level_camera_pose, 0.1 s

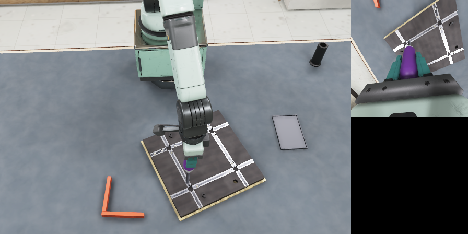R 43 882 490, -1 100 1, -9 -1 100, 34. Camera 1071, 0 81 58, 100 0 0
R511720373499600501491499600034

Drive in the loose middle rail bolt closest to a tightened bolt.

R511719373500600500491500600025
